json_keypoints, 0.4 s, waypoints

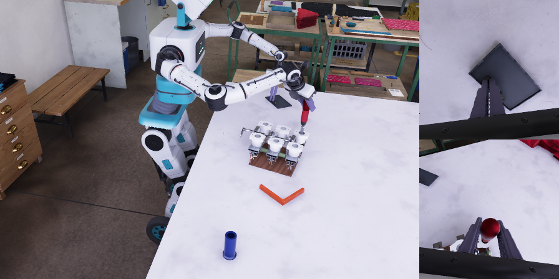R 666 -182 264, 40 47 -79, 76 -64 0, 34. L 508 349 18, -7 -13 -99, 100 -4 -7, 4. Base. Camera 501 -1699 1041, -15 82 -55, 98 19 2
{"right": {"points": [617.3, -238.8, 358.5, 644.8, -164.7, 264.2, 686.2, -199.7, 264.4]}, "left": {"points": [516.3, 364.8, 136.5, 519.5, 348.4, 17.1, 496.0, 349.4, 18.7]}, "base": [0.0, 0.0, 0.000]}

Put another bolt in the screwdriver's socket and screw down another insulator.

{"right": {"points": [618.3, -238.7, 363.4, 658.3, -175.7, 268.9, 673.7, -188.8, 268.9]}, "left": {"points": [517.1, 364.6, 149.7, 517.9, 347.3, 30.5, 498.0, 348.3, 31.9]}}
